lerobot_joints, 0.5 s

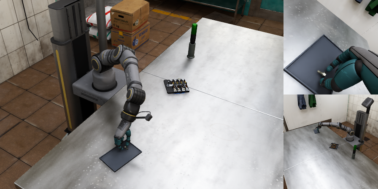R joints 16 51 -43 56 3 59 66, 487 -417 15, 12 0 -99, -25 -97 -3, 10, tips 12 23 104, 13 55 105, 6 37 62. Torso joints 310. Base. Camera 994 -1116 949, -41 68 -61, 85 53 1
{"j1.pos": 15.9, "j2.pos": 51.5, "j3.pos": -42.6, "j4.pos": 55.8, "j5.pos": 3.4, "j6.pos": 58.9, "j7.pos": 66.5, "grip.pos": 13, "thumb_x.pos": 12.3, "thumb_y.pos": 23.1, "thumb_z.pos": 104.4, "index_x.pos": 12.6, "index_y.pos": 54.7, "index_z.pos": 105.2, "middle_x.pos": 5.7, "middle_y.pos": 37.1, "middle_z.pos": 62.1, "t1.pos": 309.5, "forward.pos": 0.0, "left.pos": 0.0, "turn_left.pos": 0.0}

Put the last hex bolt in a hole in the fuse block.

{"j1.pos": 15.5, "j2.pos": 50.6, "j3.pos": -41.9, "j4.pos": 57.7, "j5.pos": 3.3, "j6.pos": 56.8, "j7.pos": 64.5, "grip.pos": 13, "thumb_x.pos": 12.4, "thumb_y.pos": 23.1, "thumb_z.pos": 104.3, "index_x.pos": 12.5, "index_y.pos": 54.9, "index_z.pos": 105.1, "middle_x.pos": 5.6, "middle_y.pos": 37.1, "middle_z.pos": 61.5, "t1.pos": 309.5, "forward.pos": 0.0, "left.pos": 0.0, "turn_left.pos": 0.0}
